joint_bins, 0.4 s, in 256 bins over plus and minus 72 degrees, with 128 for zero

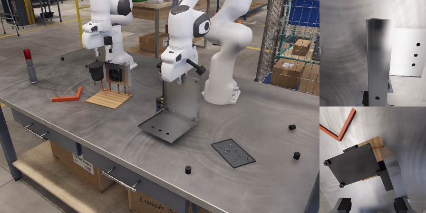R joints 17 -20 22 154 10 46 -48, 370 -116 1000, 0 0 -100, -98 20 0, 60. L joints 15 -26 -9 165 -5 46 -83, 374 322 963, -9 1 -100, 99 -6 -9, 4. Camera 1266 853 1408, -71 -51 -48, -58 81 0

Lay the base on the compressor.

121 131 127 120 126 133 142 190 128 128 128 128 128 128 128 0
